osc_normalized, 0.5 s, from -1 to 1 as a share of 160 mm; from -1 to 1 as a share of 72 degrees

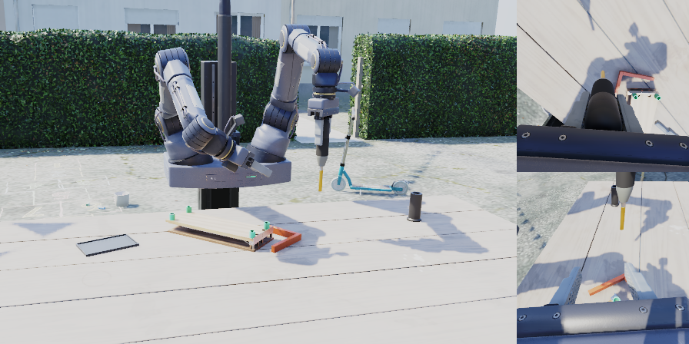R 550 -4 209, -22 82 -53, 97 25 0, 60. L 557 177 293, 0 0 -100, 68 -73 0, 36. Base. Camera 1901 -369 538, -94 25 -23, 25 97 2

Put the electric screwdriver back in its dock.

[-0.001, 0.002, 0.001, 0.000, 0.000, 0.000, -0.09, -0.122, 0.672, -0.031, 0.000, 0.000, 0.000, 0.64, 0.000, 0.000, 0.000]
